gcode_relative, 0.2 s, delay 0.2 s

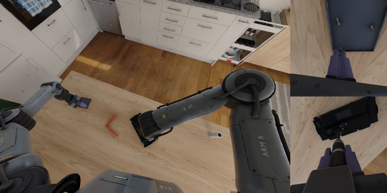R 247 -7 215, 0 0 -100, 85 52 1, 30. L 362 575 35, -8 -26 -96, 96 -28 0, 2. Base. Head 10 68. Camera 216 10 855, 37 7 -93, 18 -98 0

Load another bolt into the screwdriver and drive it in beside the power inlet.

T1 G91 G1 X0.0 Y0.0 Z0.0 A0.0 B0.0 C0.0 S1.1
T2 G91 G1 X-6.9 Y-39.2 Z5.6 A-2.7 B-5.1 C-11.5 S3.3
